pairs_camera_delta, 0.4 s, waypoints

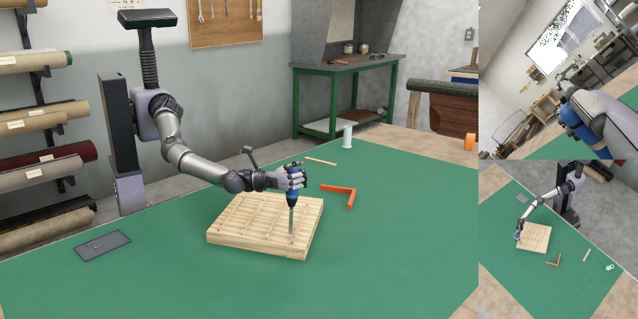R 182 28 1024, 90 -30 31, 40 29 -87, 0, tips 57 79 66, 18 39 77, 4 33 72, -10 38 72. Base. Camera 654, -4 -93 -37

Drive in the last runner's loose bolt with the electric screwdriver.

position x=+2 y=-11 z=+8 rotation rx=-0.3 ry=-1.8 rz=-0.3 grip=+1 thumb thumb_x=-4 thumb_y=+2 thumb_z=+1 index index_x=+0 index_y=-1 index_z=-5 middle middle_x=+0 middle_y=+0 middle_z=-5 ring ring_x=+0 ring_y=-1 ring_z=-3 | base forward=-1 left=+0 turn_left=+0.0
